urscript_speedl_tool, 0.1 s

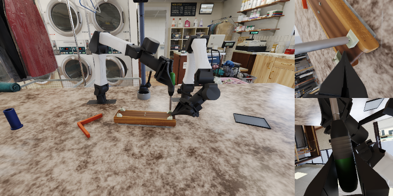R 117 203 608, 80 43 -41, 46 -2 89, 33. L 126 346 578, -75 61 -25, 60 79 13, 0. Camera 1167, 0 41 91, 100 1 0

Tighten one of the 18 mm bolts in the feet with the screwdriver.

speedl(in_tool([0.002, 0.006, 0.004, 0.01, 0.02, -0.04]), a=5) # right
rq_move(178) # right
speedl(in_tool([0.000, 0.000, 0.000, 0.00, 0.00, 0.00]), a=5) # left
rq_move(255) # left
